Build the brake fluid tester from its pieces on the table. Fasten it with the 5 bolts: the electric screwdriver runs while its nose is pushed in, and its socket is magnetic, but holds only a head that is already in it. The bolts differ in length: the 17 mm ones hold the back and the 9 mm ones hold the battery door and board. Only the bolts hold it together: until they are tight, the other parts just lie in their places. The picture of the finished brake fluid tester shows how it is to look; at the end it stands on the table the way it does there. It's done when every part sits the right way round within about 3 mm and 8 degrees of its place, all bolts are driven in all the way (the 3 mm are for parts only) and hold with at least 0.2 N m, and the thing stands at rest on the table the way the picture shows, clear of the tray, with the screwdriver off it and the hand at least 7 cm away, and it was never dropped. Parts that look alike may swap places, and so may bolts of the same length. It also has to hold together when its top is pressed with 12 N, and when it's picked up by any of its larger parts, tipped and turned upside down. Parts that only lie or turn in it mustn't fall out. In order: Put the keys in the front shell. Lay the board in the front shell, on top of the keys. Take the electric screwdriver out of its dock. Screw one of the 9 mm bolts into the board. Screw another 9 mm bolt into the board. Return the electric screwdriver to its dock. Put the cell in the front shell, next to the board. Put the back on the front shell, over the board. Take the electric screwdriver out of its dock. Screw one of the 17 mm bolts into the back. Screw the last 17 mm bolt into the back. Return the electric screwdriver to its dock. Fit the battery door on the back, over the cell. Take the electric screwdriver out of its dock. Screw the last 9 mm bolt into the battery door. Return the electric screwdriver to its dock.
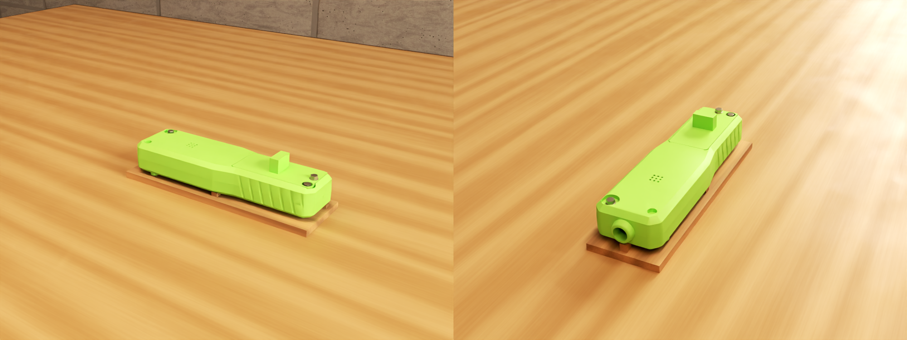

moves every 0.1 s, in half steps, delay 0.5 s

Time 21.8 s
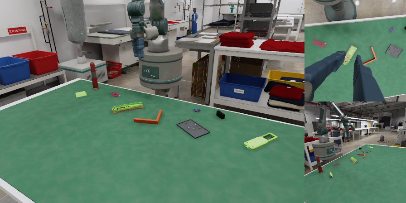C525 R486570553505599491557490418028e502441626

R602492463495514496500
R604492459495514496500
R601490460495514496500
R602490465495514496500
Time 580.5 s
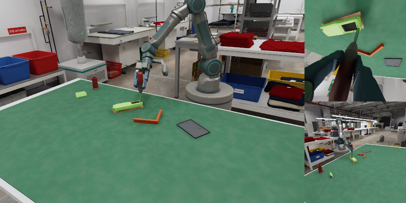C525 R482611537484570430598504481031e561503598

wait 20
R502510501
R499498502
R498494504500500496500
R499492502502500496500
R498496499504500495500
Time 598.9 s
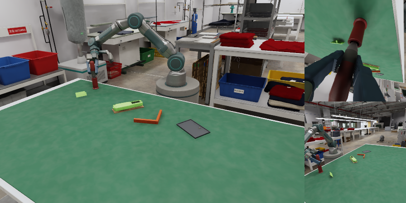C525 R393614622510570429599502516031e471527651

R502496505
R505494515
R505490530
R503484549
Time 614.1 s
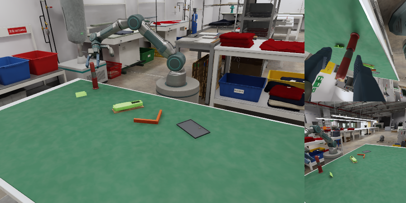C525 R391608643510571430599502516061e470531661

R425502447534486506500
R440504442534486506500
R465500438534484508500
R489500433536484508500
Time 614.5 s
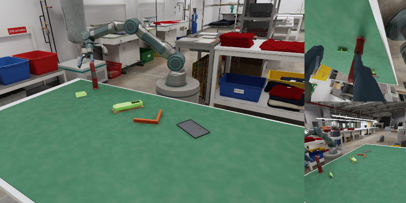C525 R378608637514580442598499522078e460540655

R512496431535484510500
R529496432535484510500
R547500431533484510500
R559502427532484511500
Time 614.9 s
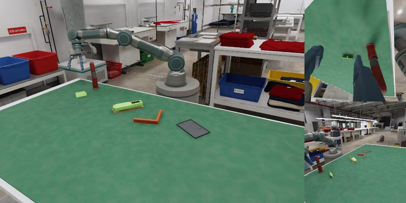C525 R364609626516592465595496532078e448559643

R562514431528484510500
R555528441525486508500
R536544461517492507500
R520546478509496504500
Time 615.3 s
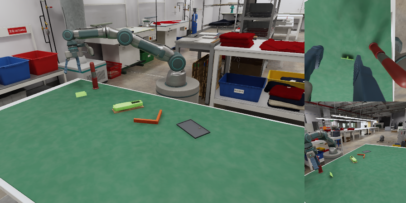C525 R369610612513599490591492541078e455546628

R509538493504498502500
R505526498
R504512502
hold
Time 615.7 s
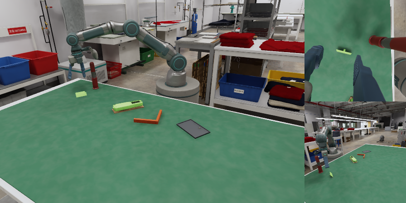C525 R379615599507599508587490548078e465534618

hold
hold
R503496499
hold
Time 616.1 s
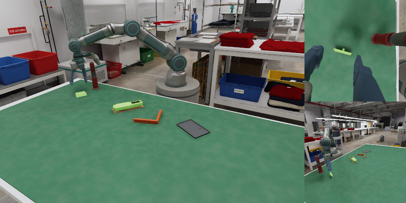C525 R380622598506599510587490548078e465535616

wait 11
R502500501
R503508499
R501520498500502500500
R502534496500504500500
R501542498
R501540498
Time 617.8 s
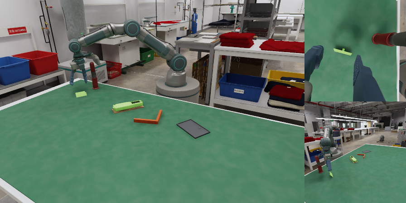C525 R380622598506599510587490548078e465535616

R503532499499502502500
R503522499
R504512502
hold
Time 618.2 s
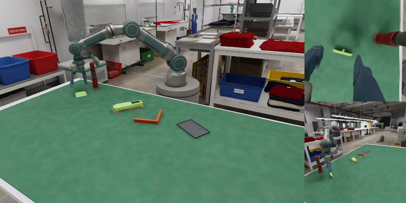C525 R379628598506599510588490547078e463538616

hold
hold
hold
hold
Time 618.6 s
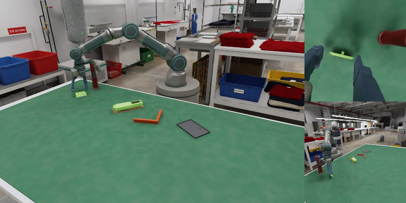C525 R379634598506599509588490546078e462539615

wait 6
R503500499
R503506499
R504512500
R504516500
R503514499
R502514501
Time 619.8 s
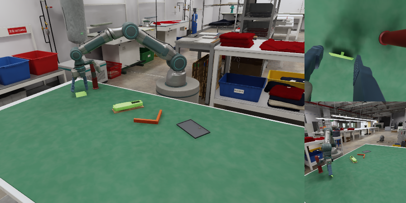C525 R379635598506599509588491546078e462539615

R502508501
hold
R500498500
R498498499
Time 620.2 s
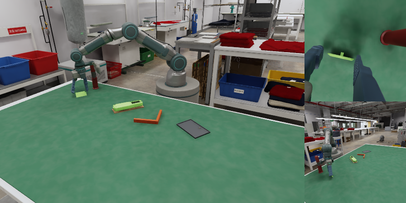C525 R380638597506599509588491546078e462540615

R498498499500500500488
hold
hold
hold
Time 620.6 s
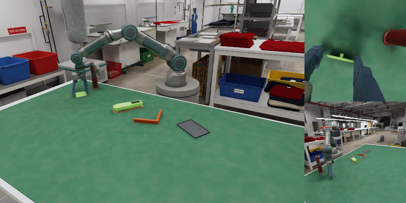C525 R379640597506599509588491546078e461541615

R502492501
R502484501500500500497
R504474502
R504462500
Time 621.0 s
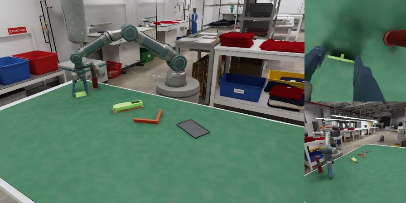C525 R379640597506599509588490546069e461541615

R504460500
R504466500
R504480502
R502488501
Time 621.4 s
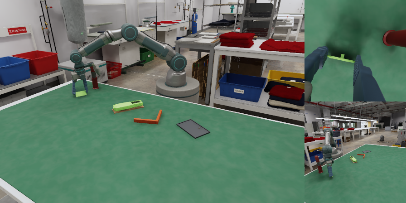C525 R379637597506599509588490546069e461541615

hold
hold
hold
hold
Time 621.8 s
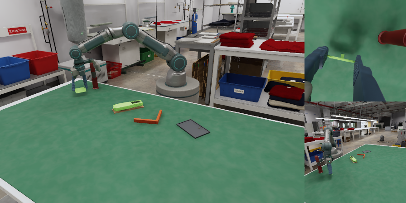C525 R379631597506599509588490546069e463538615

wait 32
R504498500502502501500
R507498499502506501500
R512498497504510502500
R520496493507518503500
R526498489509526504500
R532498485511532505500
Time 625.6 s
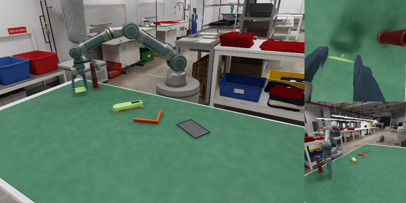C525 R379631597506599509588490546069e463538615

R534498486511534505500
R537496483514536504500
R537498485514536502500
R538502481513536501500
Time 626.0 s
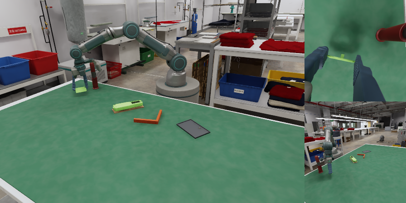C525 R382631596506599513592490537069e465536614

R537502483513536501500
R537500483513536499500
R539498484513536499500
R540500482512536497500
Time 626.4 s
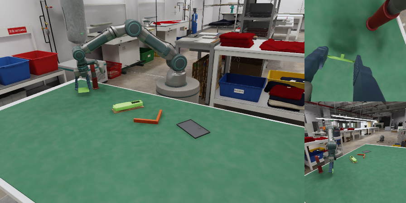C525 R388631593507598520599491512069e468534610

R542500483512534497500
R539502484513536495500
R540500482513536495500
R538500481511536494500
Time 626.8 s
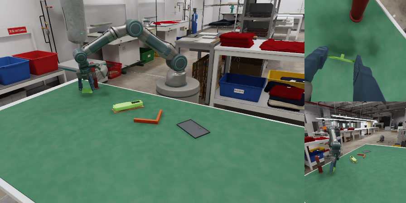C525 R395632589512596527599491485069e469535606

R537500483511536494500
R537498483511536494500
R540496482510536491500
R541496480510536491500
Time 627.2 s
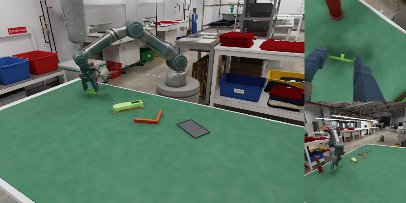C525 R403633586522593531591492460069e469537603

R543500481508536490500
R543500479508536490500
R543498481507536488500
R541496480507536488500
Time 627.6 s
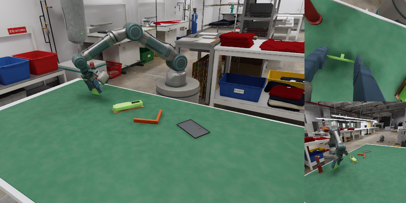C525 R410633582533589531578493438069e467540600

R540498482507536488500
R541498480507536488500
R542498478505536487500
R540498478503536488500
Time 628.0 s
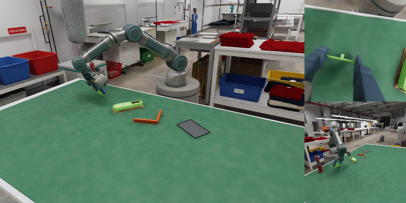C525 R419633578547584527559493419069e466542600

R538498477503536488500
R538498477501536487500
R539498475502536486500
R538498477501538487500
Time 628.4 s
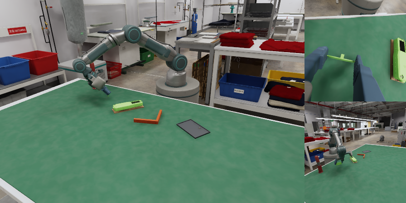C525 R426633573559579517536494407069e466542600

R536498476499538487500
R536496476499536487500
R534498475497536486500
R533498477497534488500
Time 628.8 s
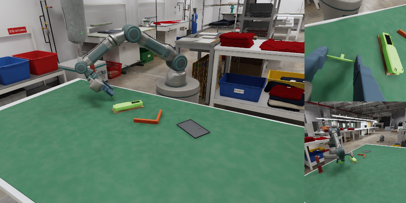C525 R434634568569573503510494401069e466541602

R531498483496534490500
R528498486498528490500
R522498490499522493500
R514498493498514495500
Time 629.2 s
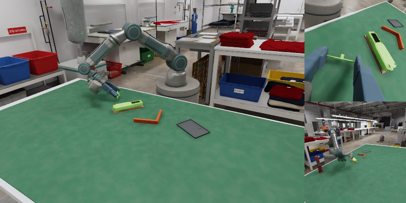C525 R441634563574566484484495401069e466538605

R510498496497510497500
hold
hold
hold
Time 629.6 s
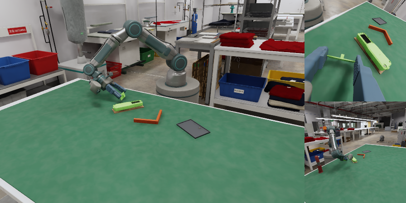C525 R447634560573560467462494407069e468535608

hold
hold
hold
hold
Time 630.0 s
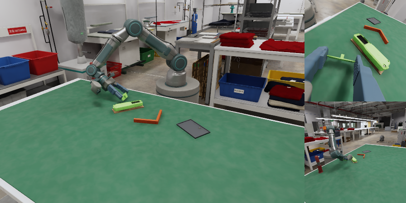C525 R448634559572558462457494410069e468534609

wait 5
R503502499
R503506499
R503508499
R502506501
R502504501
R502502501501500503500
R502502501
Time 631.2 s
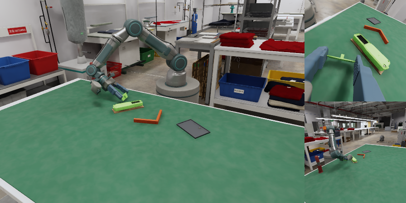C525 R448635558572558462457494410069e468535609

hold
R502500501
R502500501
R502502501
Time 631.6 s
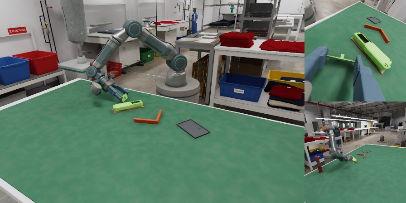C525 R448637558572558462457494410069e468535609

R502502501
R502502501
hold
R502498501
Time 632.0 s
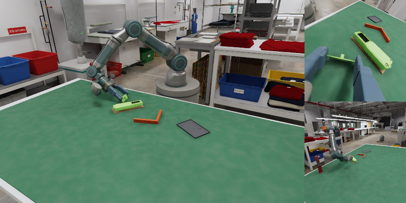C525 R448637558572559462457494410069e468535609

hold
hold
hold
hold
hold
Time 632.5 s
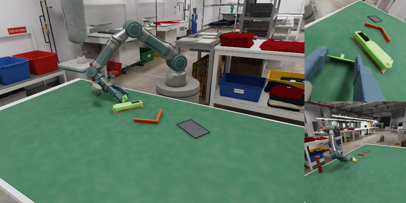C525 R448638559572559462457494410069e467536609

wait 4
R502500501
R497502503501500507500
R494504504505500515500
R494502504509500525500
R494504504513500531500
R494504504513500536500
R494506504514500539500
R494506504515500541500
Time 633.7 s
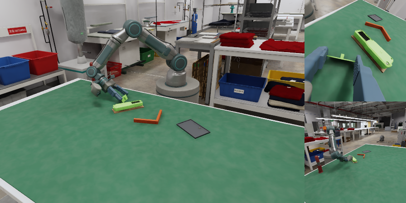C525 R447638559569562463457494410069e468534609

R494506504515500541500
R497506503515500541500
R497506503514500539500
R497506503513500536500
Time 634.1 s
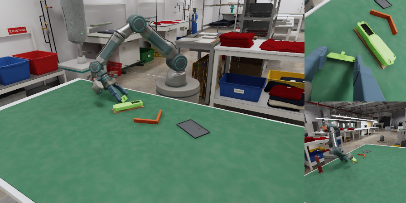C525 R445640559553579469459492409069e477526609

R497506503512500533500
R497506501510500528500
R500504500508500523500
R500502500505500515500
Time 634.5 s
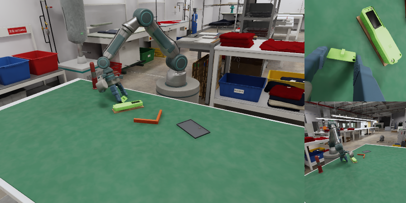C525 R444641560529593479461491408069e488517608

R500500500502500510500
hold
hold
hold
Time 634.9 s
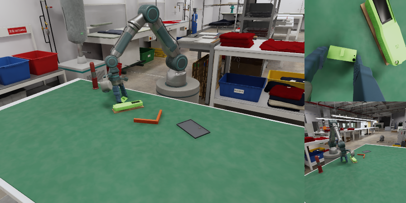C525 R443643560510599486463491407069e495514607

hold
hold
hold
hold
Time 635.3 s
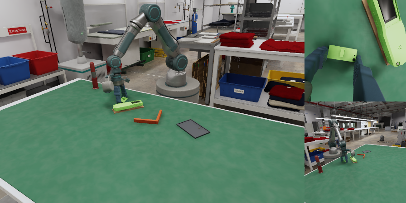C525 R443643560506599487464490407069e496513607

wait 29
R502496501500500500505
hold
hold
hold
R502488501
R502474501
R504466502499496502460
R507468503499486502460
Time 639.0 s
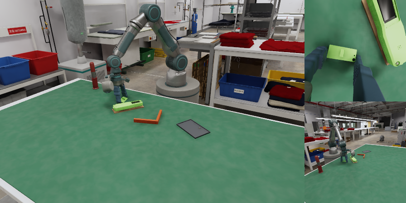C525 R443643560506599487464491407075e496513607

R508478506499474502460
R507490505497466501463
R508498508497462503500
R510502507497462503500
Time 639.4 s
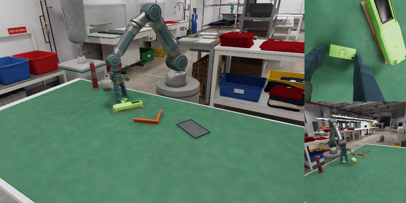C525 R443639560506599487464490407074e498511608

R510500507498462504500
R508500506499462502500
R509498504497462501500
R509500504497462503500
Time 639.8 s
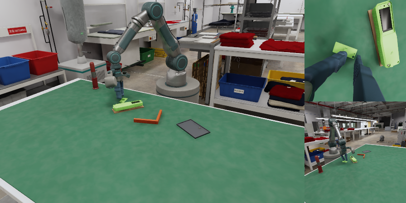C525 R444637561507599487486488402022e499510609

R508500506497462503500
R508498506497462501500
R508498506497462501500
R508498506496462500500
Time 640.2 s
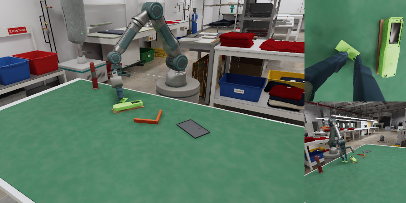C525 R445637562509599488513487402022e499510609

R510498508496462500500
R510498508496462500500
R510498508497462501500
R510498508497462501500
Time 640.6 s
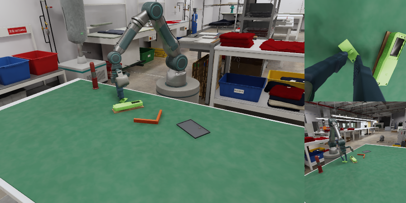C525 R447638563511599488539485409022e499510610

R510498508496462500500
R510496508496462500500
R510496507496464498500
R508498506498464499500
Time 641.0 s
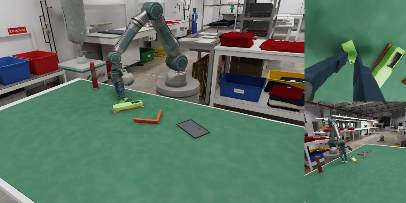C525 R448638565514598489562483424022e499510610

R507500505498468499500
R507500503498474499500
R506498502498482499500
R504498502498488499500
